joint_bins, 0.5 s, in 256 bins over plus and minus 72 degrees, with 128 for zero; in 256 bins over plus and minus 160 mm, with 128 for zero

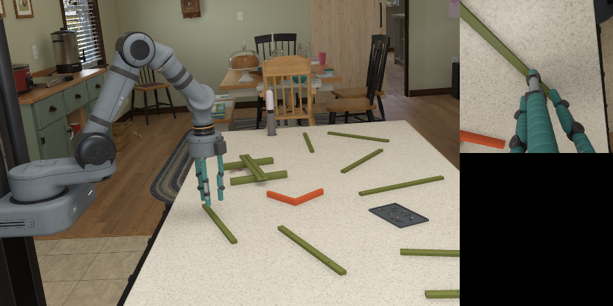R joints -12 -18 24 118 -12 44 87, 493 186 72, 0 -1 -100, -93 -37 0, 46. Torso joints 664. Base. Camera 707 -1326 631, -9 96 -27, 99 7 -8

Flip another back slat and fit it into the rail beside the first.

130 129 137 131 132 114 130 80 128 128 128 128
